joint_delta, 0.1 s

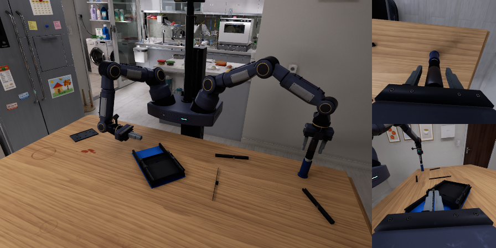R joints 10 68 -19 92 72 87 14, 449 -90 115, 0 100 -10, 100 0 0, 3. L joints 61 44 -14 49 3 69 -71, 273 754 160, 0 -1 -100, 1 100 -1, 60. Torso joints 551. Base. Camera 1301 503 723, -83 -32 -46, -37 93 3

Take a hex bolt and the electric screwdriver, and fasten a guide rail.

R500500500500500500500503 L502508501504501487499500 B500500500
